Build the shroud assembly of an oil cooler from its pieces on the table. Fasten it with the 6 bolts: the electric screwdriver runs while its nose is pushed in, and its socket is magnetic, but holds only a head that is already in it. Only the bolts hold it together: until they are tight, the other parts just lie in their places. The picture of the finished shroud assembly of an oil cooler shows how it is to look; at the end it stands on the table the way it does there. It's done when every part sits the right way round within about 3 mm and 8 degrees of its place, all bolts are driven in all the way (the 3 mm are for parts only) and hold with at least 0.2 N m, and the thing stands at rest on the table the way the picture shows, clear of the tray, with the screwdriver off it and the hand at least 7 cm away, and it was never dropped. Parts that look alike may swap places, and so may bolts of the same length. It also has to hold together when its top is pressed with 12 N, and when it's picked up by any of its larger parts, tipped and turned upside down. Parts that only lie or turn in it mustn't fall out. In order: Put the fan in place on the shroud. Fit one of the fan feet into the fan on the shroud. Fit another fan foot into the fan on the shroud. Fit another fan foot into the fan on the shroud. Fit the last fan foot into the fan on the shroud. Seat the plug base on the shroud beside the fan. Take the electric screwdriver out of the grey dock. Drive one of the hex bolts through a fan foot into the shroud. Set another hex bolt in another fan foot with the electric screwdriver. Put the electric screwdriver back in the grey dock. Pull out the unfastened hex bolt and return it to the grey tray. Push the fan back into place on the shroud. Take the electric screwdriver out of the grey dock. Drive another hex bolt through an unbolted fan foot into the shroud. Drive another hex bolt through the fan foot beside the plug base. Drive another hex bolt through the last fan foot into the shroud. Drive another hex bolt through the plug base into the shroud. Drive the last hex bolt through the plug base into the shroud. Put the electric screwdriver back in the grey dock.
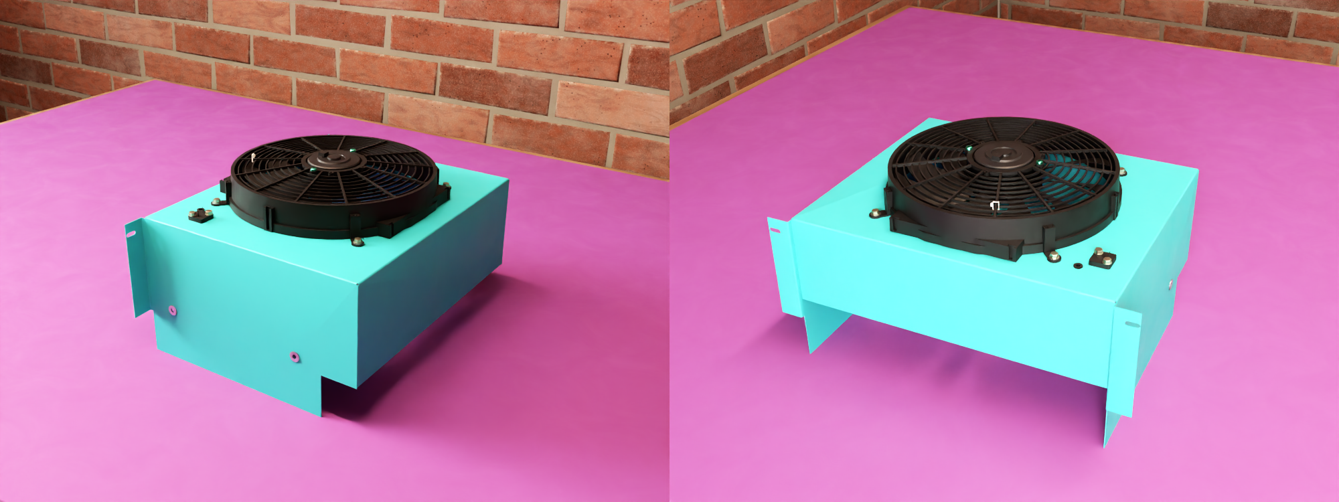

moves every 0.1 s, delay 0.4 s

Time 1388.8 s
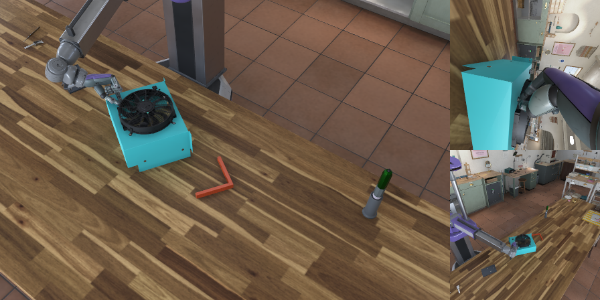C550 R403797554559560447570493571000t514541622i517554621m507533573r492530567l483531559e364762583

hold
hold
hold
hold
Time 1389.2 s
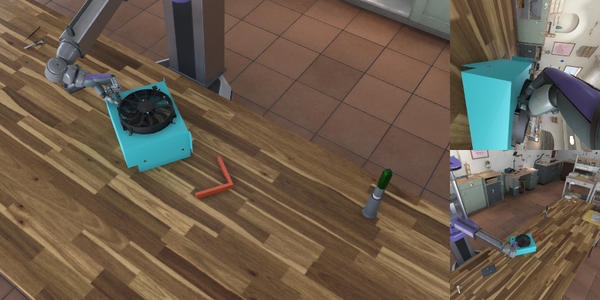C550 R403797554559560447570493571000t514543621i517553620m507533573r492530567l483531559e364762583

R500499501
hold
hold
hold
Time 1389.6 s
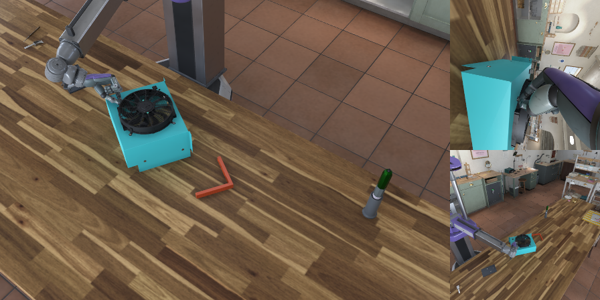C550 R403797554559560447570493571000t514544621i517553620m507534573r492530567l483531559e364762583

hold
hold
hold
hold
